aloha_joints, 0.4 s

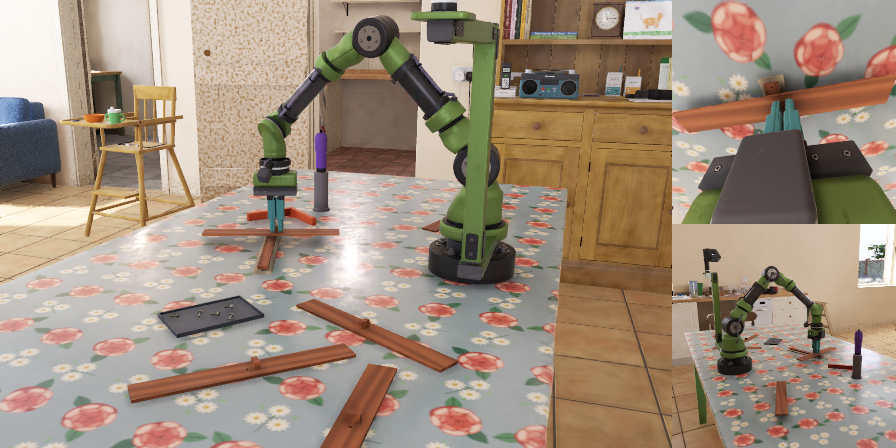R joints -5 36 -13 98 -5 55 43, 445 -32 41, 0 0 -100, -93 -36 0, 7. Camera -163 1224 426, 33 -90 -27, -94 -35 0
[-0.096, 0.630, -0.219, 1.713, -0.082, 0.954, 0.749, 0.07]

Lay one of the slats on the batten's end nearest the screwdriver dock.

[-0.092, 0.645, -0.214, 1.718, -0.070, 0.927, 0.752, 0.00]
